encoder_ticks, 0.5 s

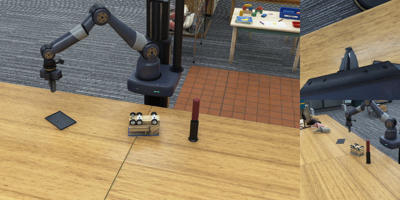R joints 52 54 61 0 65 130, 409 -450 73, 0 0 -100, 3 100 0, 5. Torso joints 430. Base. Camera 2003 548 1120, -82 -23 -53, -27 96 1
2643,2659,2742,2051,2788,3522,5,430,0,0,2048

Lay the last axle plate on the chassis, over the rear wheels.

2539,2525,2862,2049,2804,3186,0,430,0,0,2048
